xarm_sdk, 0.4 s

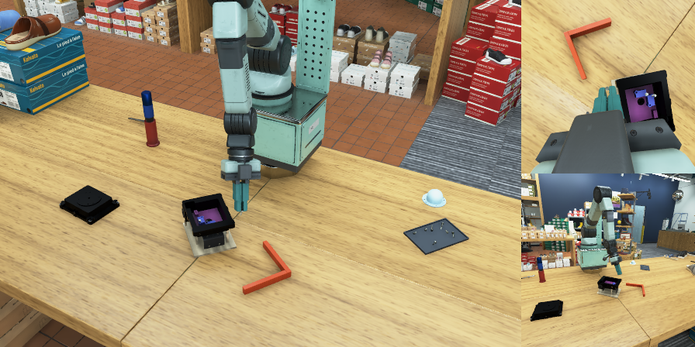R 389 98 119, 39 20 -90, 71 -69 15, 6. Camera 1320 670 973, -72 -40 -57, -48 88 0
arm.set_servo_cartesian([389.5, 97.8, 118.5, 170.5, -24.3, 49.9])
arm.set_gripper_position(55)

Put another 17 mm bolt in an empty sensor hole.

arm.set_servo_cartesian([414.0, 45.3, 111.5, 177.9, -34.0, 36.5])
arm.set_gripper_position(0)
